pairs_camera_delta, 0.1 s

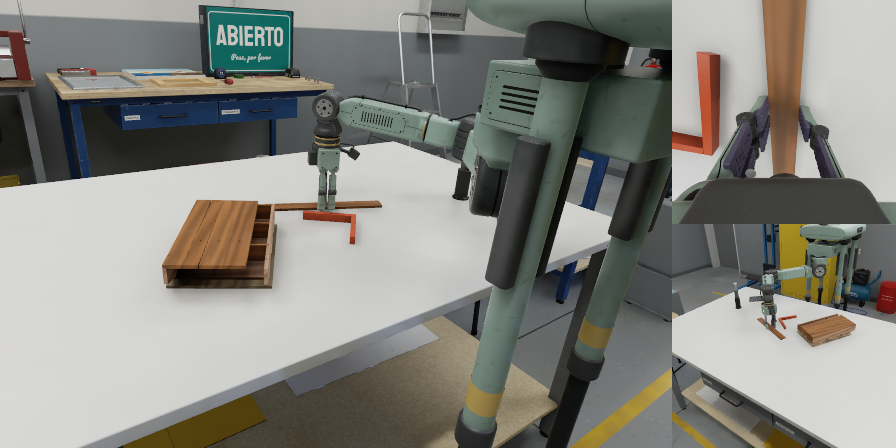R -30 -63 1237, -5 91 40, -20 -40 89, 36. Base. Camera 460, 5 -91 -40

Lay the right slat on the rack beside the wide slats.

position x=+0 y=-4 z=-2 rotation rx=+0.0 ry=-0.1 rz=+0.1 grip=-13 | base forward=+0 left=+0 turn_left=+0.0
